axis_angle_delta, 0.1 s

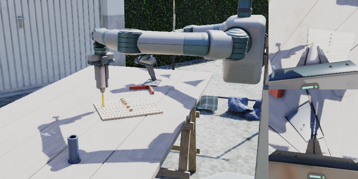R 628 -417 19, -20 -36 -91, 86 -50 0, 2. L 718 177 127, 0 0 -100, -62 -78 0, 35. Base. Camera -41 1696 618, 34 -89 -29, -94 -35 -2

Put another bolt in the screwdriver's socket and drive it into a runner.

right position: 0.1 -0.1 0.1; gripper: 0.0
left position: 0.0 0.0 -0.5; rotation: -0.06 -1.00 -0.08 0.3; gripper: 0.0
base: 0.0 0.0 0.0
